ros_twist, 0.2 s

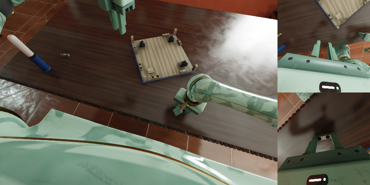R 369 -124 774, 0 0 -100, 36 93 0, 45. L 482 194 1047, 0 0 -100, -42 -91 0, 24. Base. Camera 138 18 1321, 42 13 -90, 29 -96 0

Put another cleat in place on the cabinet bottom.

right_twist: {linear: {x: 0.003, y: 0.001, z: -0.002}, angular: {x: -0.01, y: 0.01, z: 0.00}}
right_gripper: {position: 0.036}
left_twist: {linear: {x: 0.000, y: 0.000, z: 0.000}, angular: {x: 0.00, y: 0.00, z: 0.00}}
left_gripper: {position: 0.024}
cmd_vel: {linear: {x: 0.000, y: 0.000}, angular: {z: 0.00}}
